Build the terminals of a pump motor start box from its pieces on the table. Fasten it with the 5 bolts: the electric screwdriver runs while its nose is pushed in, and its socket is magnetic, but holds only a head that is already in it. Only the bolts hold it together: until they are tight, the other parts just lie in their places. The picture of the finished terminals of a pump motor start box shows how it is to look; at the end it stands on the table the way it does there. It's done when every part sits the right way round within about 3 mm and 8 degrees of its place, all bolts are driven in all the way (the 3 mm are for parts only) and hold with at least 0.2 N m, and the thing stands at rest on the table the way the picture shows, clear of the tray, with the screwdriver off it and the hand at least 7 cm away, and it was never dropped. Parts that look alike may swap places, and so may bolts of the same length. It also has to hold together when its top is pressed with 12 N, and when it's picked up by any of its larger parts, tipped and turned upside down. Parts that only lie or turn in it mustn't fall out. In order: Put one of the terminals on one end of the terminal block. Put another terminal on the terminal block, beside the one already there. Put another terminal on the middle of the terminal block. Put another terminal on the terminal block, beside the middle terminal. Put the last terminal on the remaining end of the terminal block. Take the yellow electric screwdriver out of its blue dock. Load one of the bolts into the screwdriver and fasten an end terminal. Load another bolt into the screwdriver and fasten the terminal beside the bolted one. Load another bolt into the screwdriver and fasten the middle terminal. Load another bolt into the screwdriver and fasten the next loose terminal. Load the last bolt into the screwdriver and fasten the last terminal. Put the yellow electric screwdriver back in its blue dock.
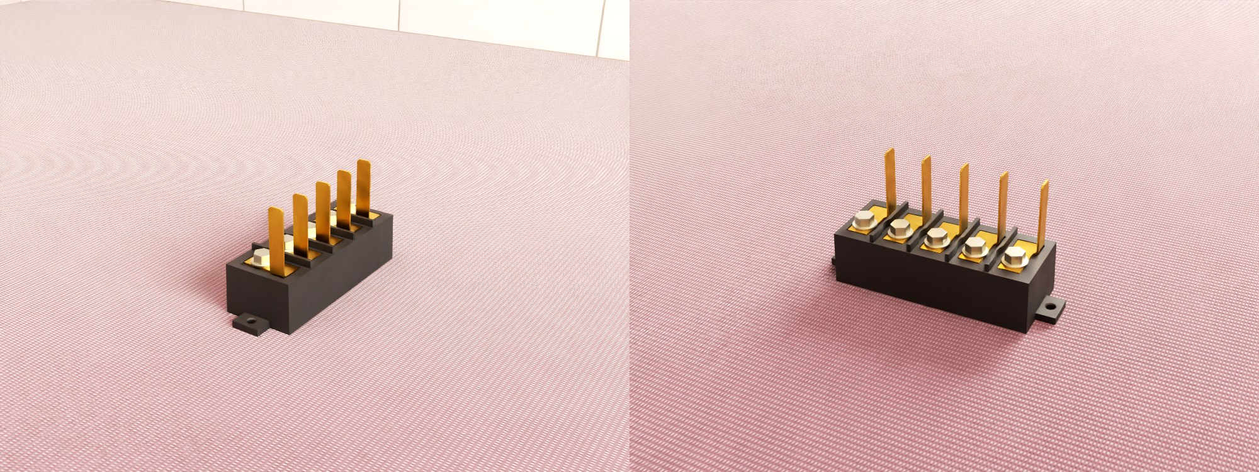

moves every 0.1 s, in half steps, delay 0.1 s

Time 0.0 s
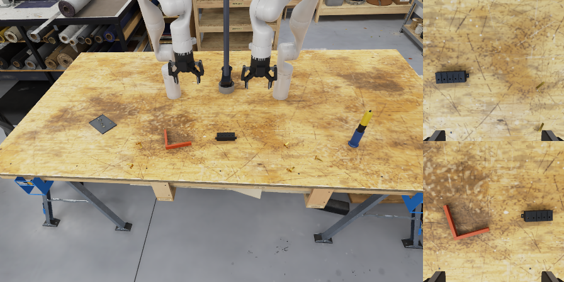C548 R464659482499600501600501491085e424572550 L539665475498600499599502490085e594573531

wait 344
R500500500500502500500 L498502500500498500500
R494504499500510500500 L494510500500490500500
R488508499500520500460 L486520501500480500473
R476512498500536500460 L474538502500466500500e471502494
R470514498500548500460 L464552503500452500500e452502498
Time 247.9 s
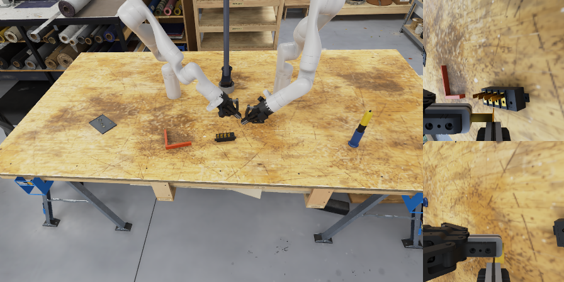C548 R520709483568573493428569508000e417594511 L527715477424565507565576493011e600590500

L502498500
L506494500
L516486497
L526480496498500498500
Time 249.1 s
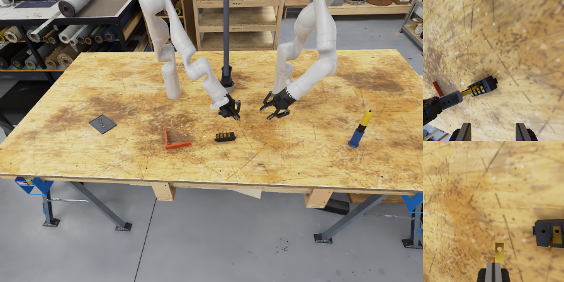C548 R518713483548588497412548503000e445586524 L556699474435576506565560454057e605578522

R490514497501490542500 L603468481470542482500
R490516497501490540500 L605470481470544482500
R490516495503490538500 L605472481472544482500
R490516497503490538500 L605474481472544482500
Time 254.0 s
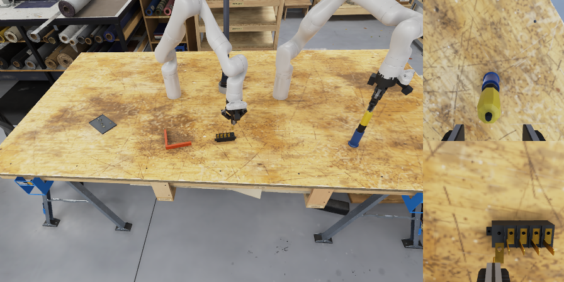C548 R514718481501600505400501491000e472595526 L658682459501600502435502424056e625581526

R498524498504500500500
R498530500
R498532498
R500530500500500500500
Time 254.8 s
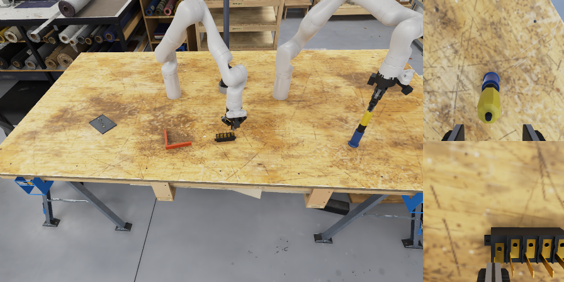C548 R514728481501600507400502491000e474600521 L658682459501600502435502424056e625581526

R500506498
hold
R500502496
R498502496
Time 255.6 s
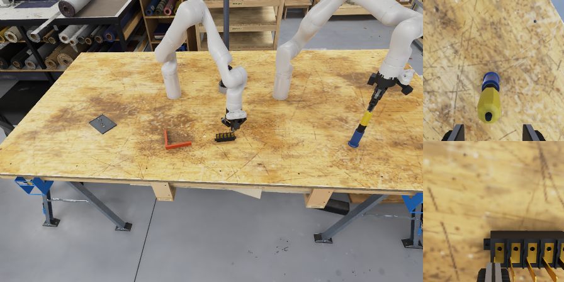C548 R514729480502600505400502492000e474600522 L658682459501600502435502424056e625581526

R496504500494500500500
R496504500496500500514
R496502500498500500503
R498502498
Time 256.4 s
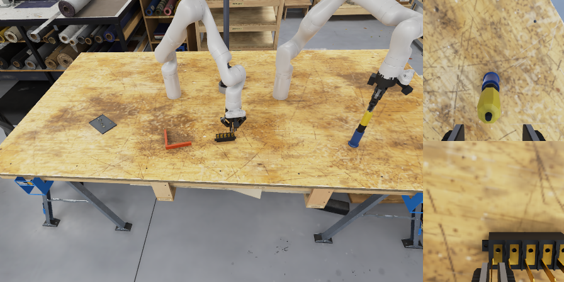C548 R514730480502600502400502491008e474599523 L658682459501600502435502424056e625581526

hold
hold
hold
hold
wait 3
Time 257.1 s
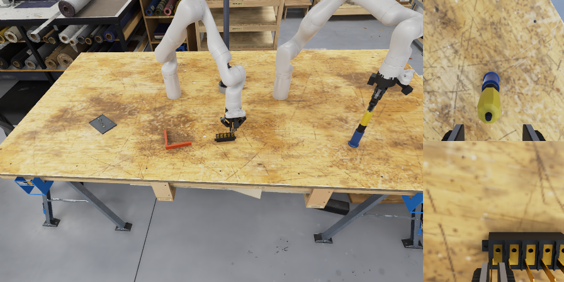C548 R514730480502600502400502491008e474599523 L658682459501600502435502424056e625581526

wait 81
R500498500
R500494500
R500490500
R500486498
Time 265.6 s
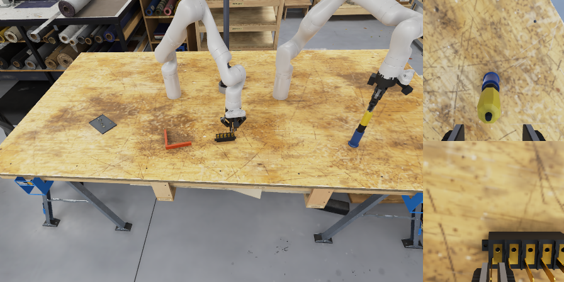C548 R514728480502600502400502491008e474598524 L658682459501600502435502424056e625581526

R500482500
R498478500
R488476505500506500500
R472474506500514500505
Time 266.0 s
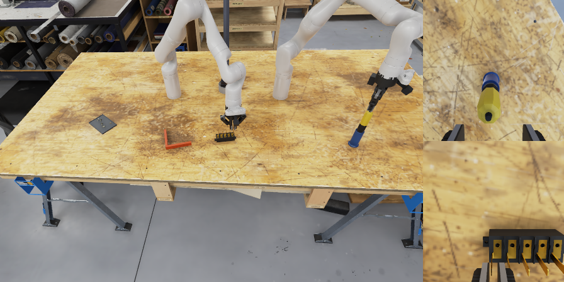C548 R513725481502600502400502492008e472596525 L658682459501600502435502424056e625581526

R447474512500526502500
R423478518500536502500
R407482522500544502500
R400482524500548500497
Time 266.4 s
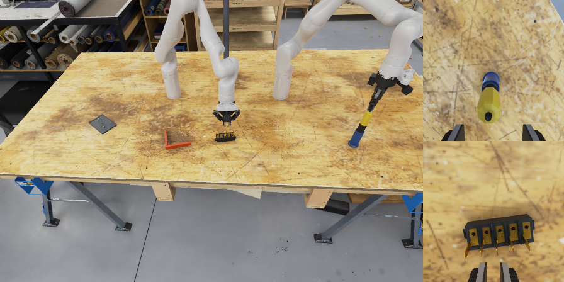C548 R501720484501600502401501513013e465588531 L658682459501600502435502424056e625581526

R398486527500550502500
R398488527500550502500
R398488527500548502500
R396490523498548502500
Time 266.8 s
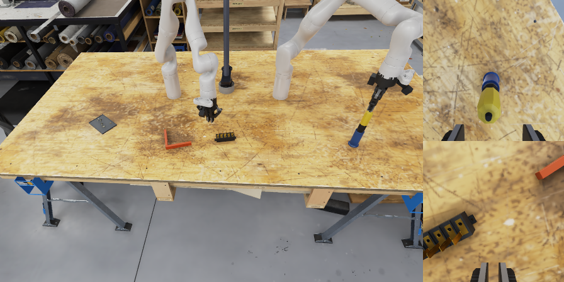C548 R480717489501600501412501547010e455581538 L658682459501600502435502424056e625581526

R398494523500550502500
R398496523500550502500
R395500521500550502500
R395504521500550502500
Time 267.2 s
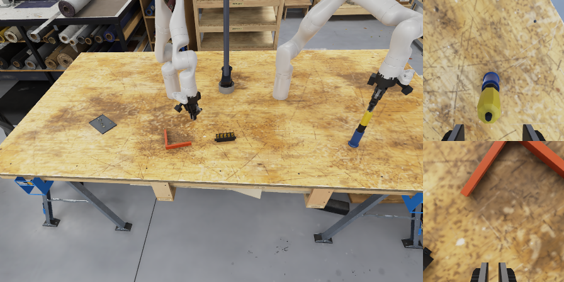C548 R458716494501600500434500575010e447577544 L658682459501600502435502424056e625581526

R395504519500550502500
R397500521500550500500
R395502521500548502500
R393502521500550502500
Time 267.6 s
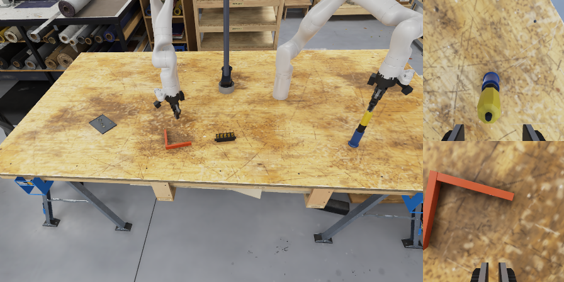C548 R436716498501600500465500594010e440575545 L658682459501600502435502424056e625581526

R394504523500550502500
R394502523498550502500
R394506523500550502500
R391508521500550502500
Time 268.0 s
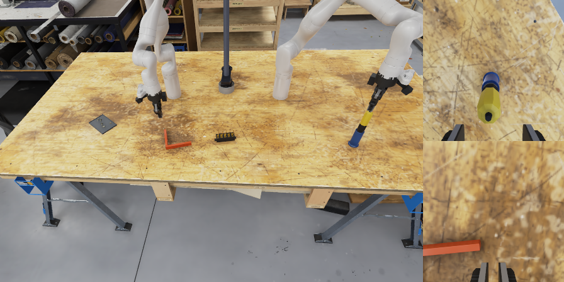C548 R414717502500600499501501600010e433575544 L658682459501600502435502424056e625581526

R392510523500550500500
R392508525500548500500
R396508525500548502500
R400510522500550502500
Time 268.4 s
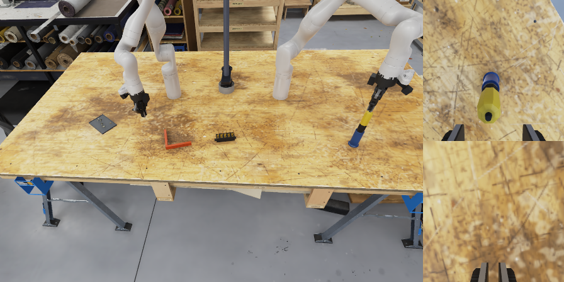C548 R391719507500600500536500593010e425577538 L658682459501600502435502424056e625581526

R397510521498550502500
R393510521500550502500
R395510521500550500500
R395512521500550500500
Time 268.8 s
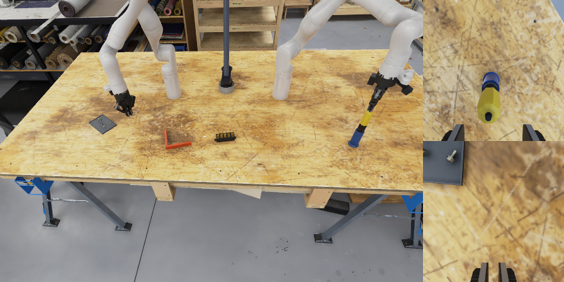C548 R370721512499600500567501574010e414582530 L658682459501600502435502424056e625581526

R395514521498550500500
R395518521498548500500
R396518523500548500500
R396518525500548502500
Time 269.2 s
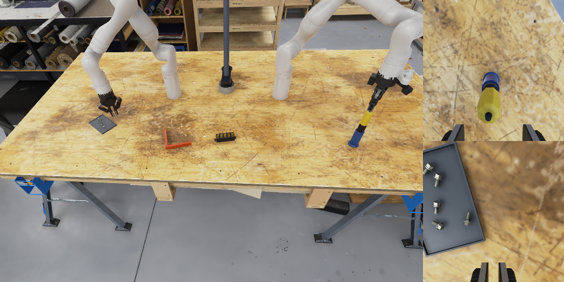C548 R348724516499600500589501546010e400589522 L658682459501600502435502424056e625581526

R402518524500546502500
R412518523498544500500
R431514516498534500500
R453510512500522500500
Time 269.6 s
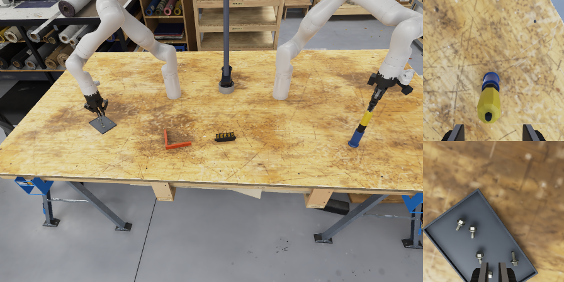C548 R328728521499600501599501515010e387598518 L658682459501600502435502424056e625581526

R478506504500510500500
hold
R498500498
R500500498500500502500
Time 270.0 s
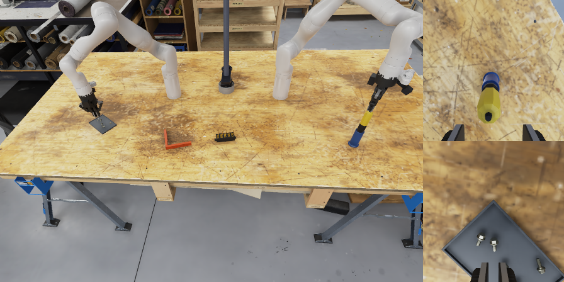C548 R324729522499600501600501508010e385600518 L658682459501600502435502424056e625581526

hold
hold
hold
hold
hold
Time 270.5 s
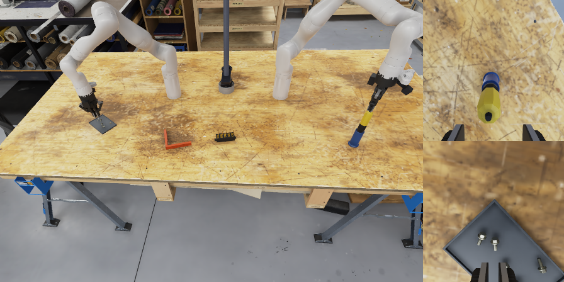C548 R324729522498600501600502508010e385600517 L658682459501600502435502424056e625581526

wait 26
L500502500
L502510502500498500500
L504520504500496500500
L506534505500496500500
L504542504500496500500
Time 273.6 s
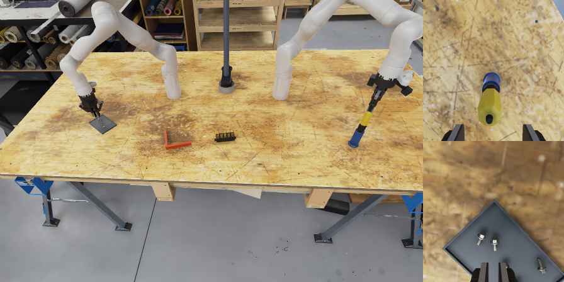C548 R324729522498600501600502508010e385600517 L659686460501600502437502423056e626582526

L502548504
L500548502
L500548500
L500548500
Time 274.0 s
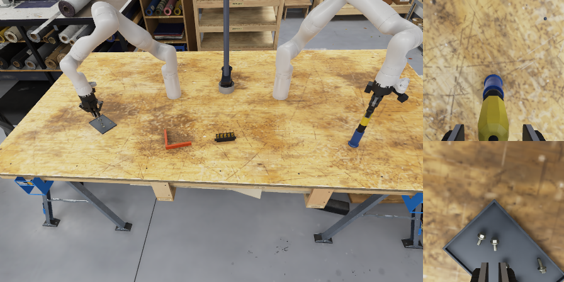C548 R324729522498600501600502508010e385600517 L660694460501600502437502422056e628584523

L500540500
L500530500
L500518500
L500510500500498500460
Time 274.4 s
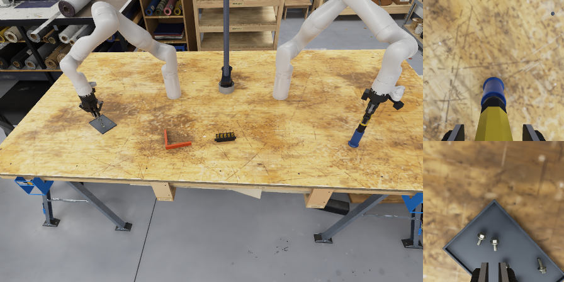C548 R324729522498600501600502508010e385600517 L660703460501600502437502422056e629586521

L500502500500498500460
L500500500500500500460
L500500500500500500460
L500500500500500500490
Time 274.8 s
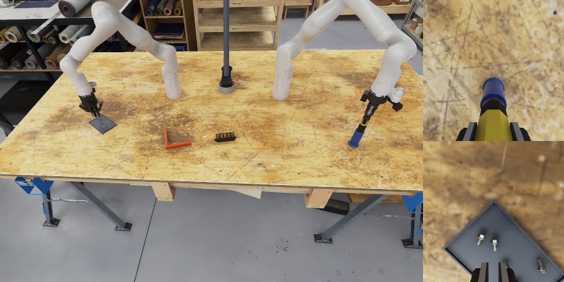C548 R324729522498600501600502508010e385600517 L660703460501600502438502422031e629586521

L500500500500500500490
L500500500500500498490
hold
L500500500500500500500
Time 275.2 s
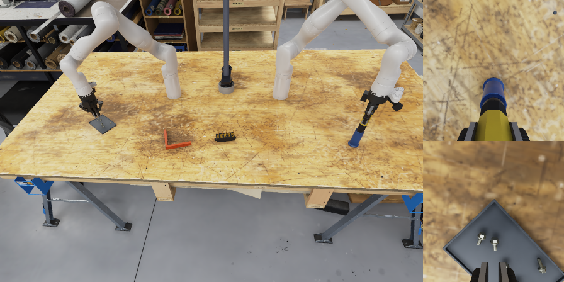C548 R324729522498600501600502508010e385600517 L660703460501600502438502422031e629585521

hold
hold
hold
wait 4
Le470496482
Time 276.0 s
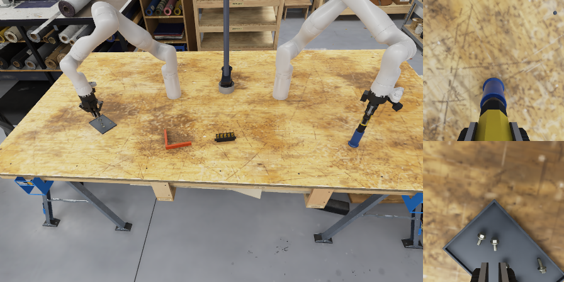C548 R324729522498600501600502508010e385600517 L660703460501600502438502422031e629585521

hold
hold
hold
hold
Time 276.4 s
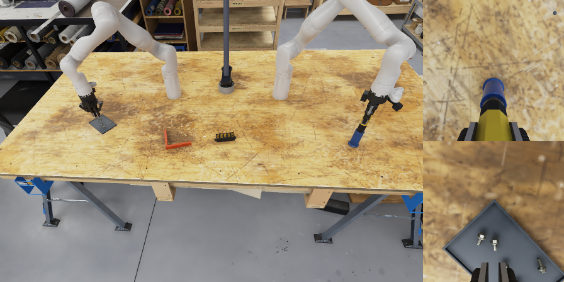C548 R324729522498600501600502508010e385600517 L660703460501600502438502422031e625585518

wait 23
R500502500
R502510500500496500500
R506522498500492500500
R506532498500490500500
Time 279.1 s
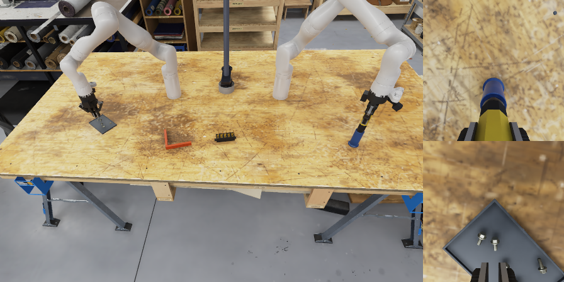C548 R324730522498600501600501510010e384601517 L660703460501600502438502422031e625585518

R504532500500492500500
R502528502
R500520502
R500514502
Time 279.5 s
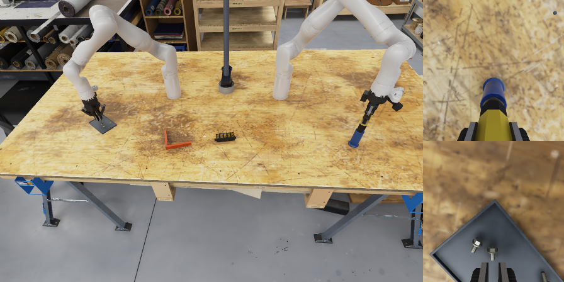C548 R325736522499600501599501514010e382603516 L660703460501600502438502422031e625585518

R498510504
R500506504
R502506506
R505502508
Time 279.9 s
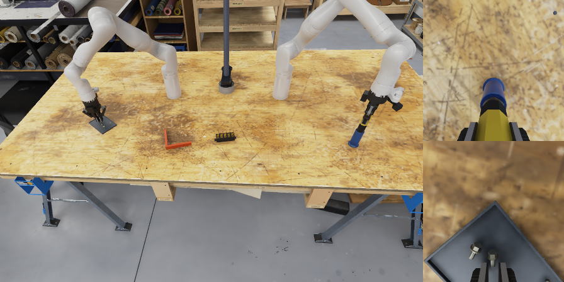C548 R325739523498600501599501514010e381604516 L660703460501600502438502422031e625585518

R509500509
R511498509
R511500509
R511500509
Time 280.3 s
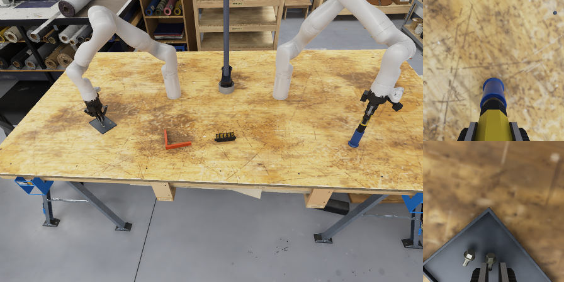C548 R327739525498600501599502514010e381602517 L660703460501600502438502422031e625585518

R506498505
R504496500
R502496498
R502494496
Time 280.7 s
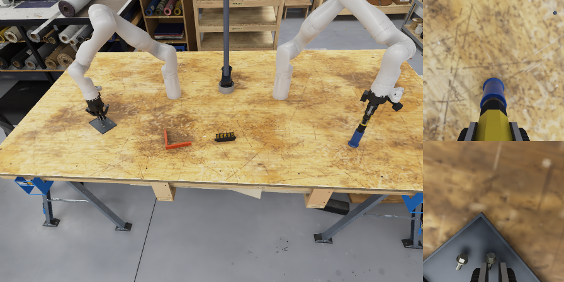C548 R328738525498600501599502514010e382602517 L660703460501600502438502422031e625585518

R500494496
hold
hold
hold
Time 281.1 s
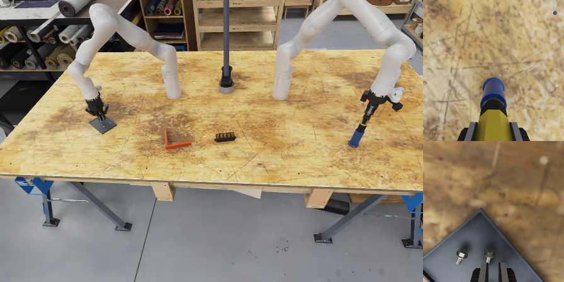C548 R328737525498600501599502514010e383601517 L660703460501600502438502422031e625585518

hold
Re495496508
hold
hold
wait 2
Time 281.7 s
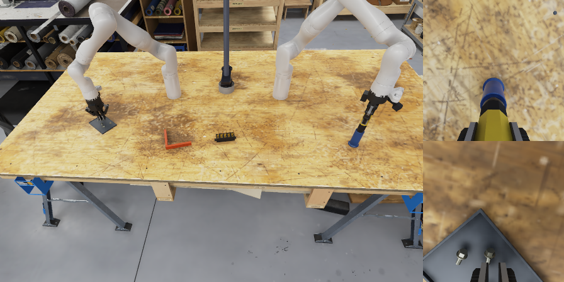C548 R328738525498600501599501514010e382601518 L660703460501600502438502422031e625585518

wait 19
R500500500500504500500
R498500498500510500500
R496502498500520500500
R494502497500526500500
R494502499500524500500
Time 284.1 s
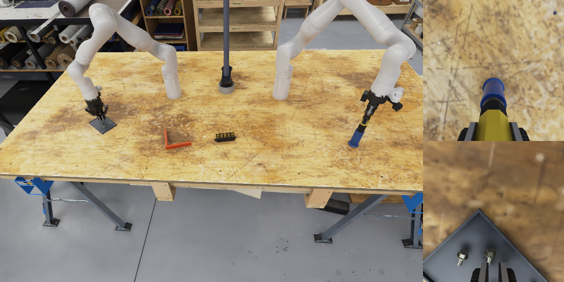C548 R328738525498600501600502504010e382602517 L660703460501600502438502422031e625585518

R494504500500518500500
R496508502
R500510504
R500508504
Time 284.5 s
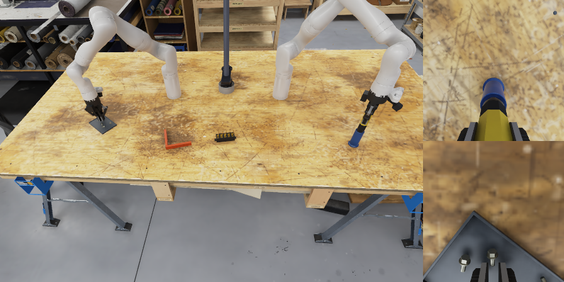C548 R326739525499600501600501493010e382604516 L660703460501600502438502422031e625585518

R502508504500500500490
hold
R500502500
hold
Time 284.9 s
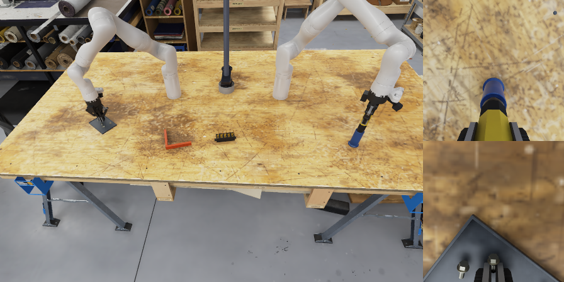C548 R327740525499600501600502493004e381604516 L660703460501600502438502422031e625585518

hold
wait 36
R500500500
R500494500 L500496500
R500486500 L500490498
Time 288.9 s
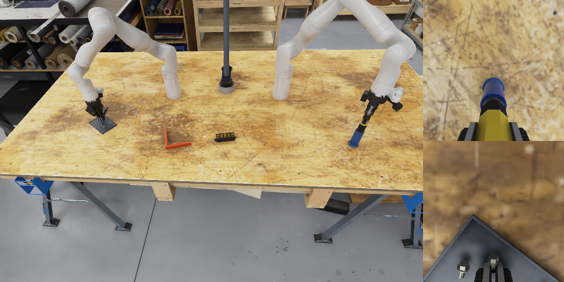C548 R327740525499600501600501493004e381604516 L660703460501600502438502422031e625585518

R502472498500496498500 L500476498
R510464495500488496500 L502460498
R527462490499472492500 L502442500
R545468484499456488500 L500430500
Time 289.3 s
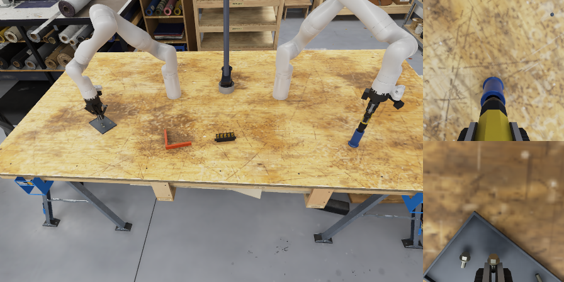C548 R328734524500600500600500499004e384599518 L660698460501600502438502422031e624584520

R562476477499440484500 L500418498
R570478474496432480500 L496418500
R576480474492430479500 L484424503500502500500
R574480476490430479500 L466436503500506500500
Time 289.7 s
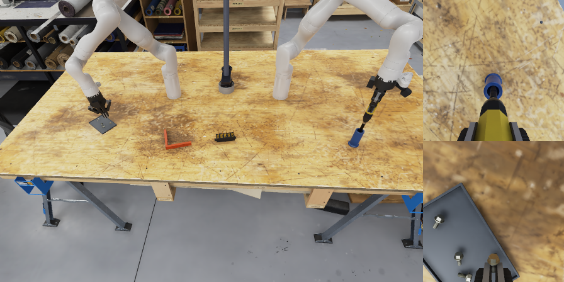C548 R343728519514599501587488548004e387594523 L658680460501600502438502422031e620580525

R574480476488430479500 L438452505500510500500
R574482476486430477500 L414466507500512500500
R574484476482430477500 L398476508500514500500
R574488474480432478500 L392478509500514500500
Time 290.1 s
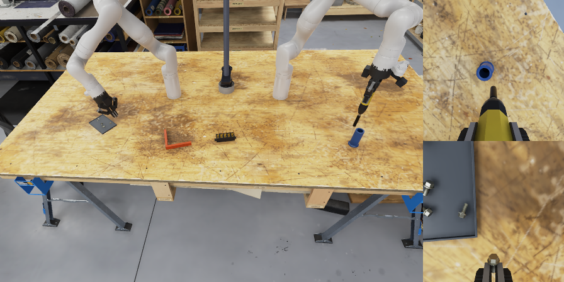C548 R357725514526596501555484582004e387591527 L645672461501600501432502426031e612575531

R576490474478434478500 L394482509502514500500
R574492474476436478500 L396484509502514500500
R572492476474438476500 L396490509500514502500
R572494474472438476500 L395490511500514502500
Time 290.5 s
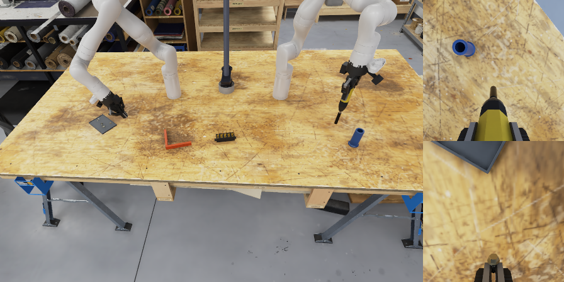C548 R372723509540592502509494599004e385591530 L623669463502600502425503434031e603572537

R570494476470440476500 L397494511500514500500
R570494476468444479500 L401494510500514500500
R570494478466446479500 L403494512500512500500
R570496476464446477500 L401496512500512502500
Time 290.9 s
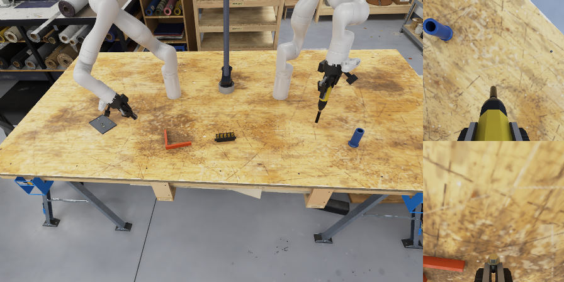C548 R387721504553585503467517593004e382592531 L602668466502600501419502441031e598571542

R570496476462446477500 L397496513500514502500
R568496476460448477500 L400494508500514500500
R570496478460450477500 L400490506500514500500
R568498478458452477500 L400494506500514500500
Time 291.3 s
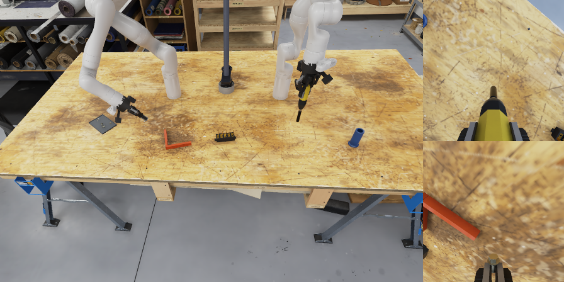C548 R402720499565576504440547565004e376595531 L581668468502600501414502449031e594570542

R570500476456454478500 L398498508500514502500
R568500478456456478500e447534508 L400500508500514500500e488504479
R569498480454456478500 L402500508500512500500
R566496478452458478500 L400502508500512502500
